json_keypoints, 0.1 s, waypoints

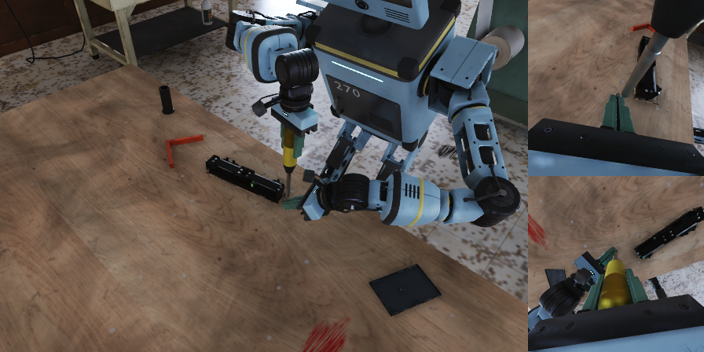R 519 48 280, 0 0 -100, -20 -98 0, 35. L 528 58 95, 18 -77 -62, -97 -23 0, 2. Base. Camera 1111 494 879, -54 -49 -68, -67 74 1
{"right": {"points": [518.8, 47.3, 399.9, 524.6, 74.5, 280.0, 513.5, 21.0, 279.7]}, "left": {"points": [506.2, 149.9, 169.1, 517.3, 55.4, 95.2, 538.5, 60.4, 95.2]}, "base": [0.0, 0.0, 0.000]}

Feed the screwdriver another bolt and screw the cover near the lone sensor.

{"right": {"points": [521.5, 47.2, 399.9, 526.2, 69.8, 279.9, 517.5, 25.5, 279.8]}, "left": {"points": [506.0, 149.9, 169.2, 517.9, 55.6, 95.3, 537.7, 60.2, 95.3]}, "base": [0.0, 0.3, 0.000]}
